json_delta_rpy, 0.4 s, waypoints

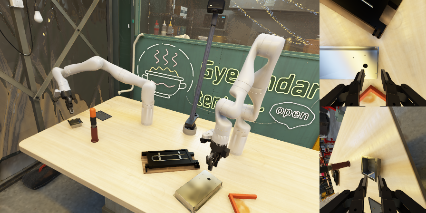R 346 -807 849, 30 61 -73, -32 -66 -68, 24. L 397 231 866, 0 0 -100, -92 39 0, 38. Camera 1173 251 1484, -83 -36 -42, -43 90 8

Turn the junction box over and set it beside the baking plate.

{"right": {"position": {"x": 1.8, "y": 4.0, "z": -8.4}}, "left": {"position": {"x": 0.0, "y": 0.1, "z": 0.0}}}
